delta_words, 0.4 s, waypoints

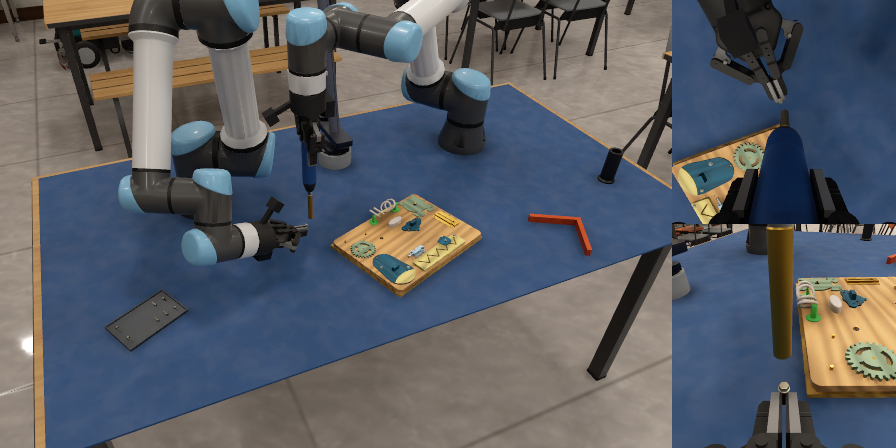R -85 843 1018, 68 37 64, 68 2 -73, 2. L -54 638 1045, 0 100 0, -37 0 93, 32. Camera 925, 0 63 78, 100 -1 0

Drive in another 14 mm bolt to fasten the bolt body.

R right 9 up 1 away 10 ccw 1 tipright 1 close 2 L up 1 tipaway 0 close 32
